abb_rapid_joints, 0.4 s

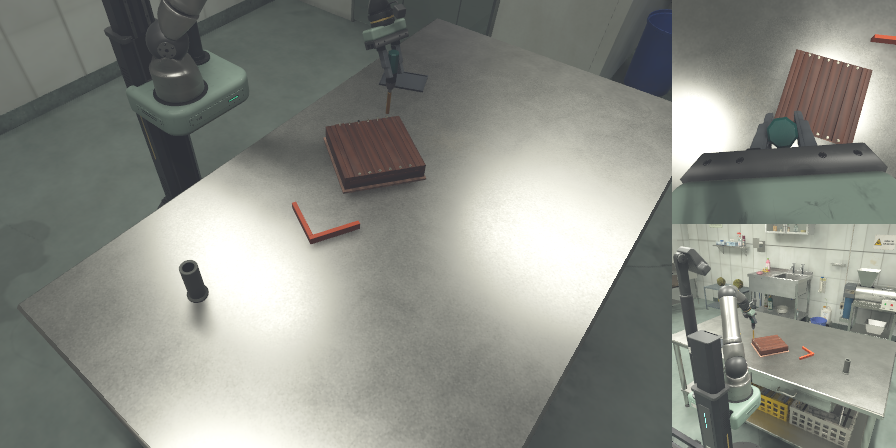R joints -50 32 -21 85 -15 45 57, 609 306 209, 48 -12 -87, -24 -97 0, 28. Torso joints 429. Base. Camera 1251 -703 933, -42 51 -75, 76 64 0
MoveAbsJ [-50.1,32.5,-21.2,84.6,-14.6,45.4,56.9], vmax, fine, tool0;
g_MoveTo 28.4;
Set_torso [429.3];
Set_base [0.0,0.0,0.0];

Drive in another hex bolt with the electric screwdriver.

MoveAbsJ [-50.0,32.6,-21.2,85.7,-14.7,44.1,57.0], vmax, fine, tool0;
g_MoveTo 0.0;
